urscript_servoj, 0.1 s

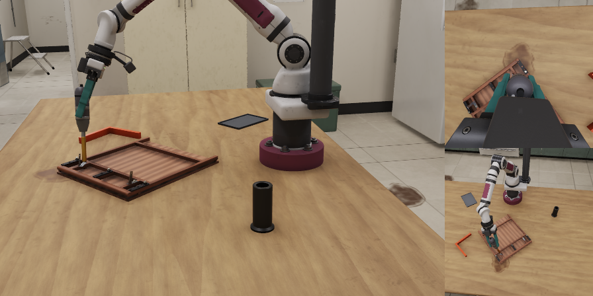R joints 13 39 85 16 45 -43, 542 -55 910, 39 20 -90, 2 -98 -21, 36. Camera 360 1285 1254, -13 -94 -33, -99 14 -2
servoj([0.2318, 0.6859, 1.4906, 0.2826, 0.7852, -0.7518])
rq_move(141)

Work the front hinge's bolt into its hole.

servoj([0.2424, 0.6882, 1.4929, 0.3173, 0.7922, -0.8554])
rq_move(255)
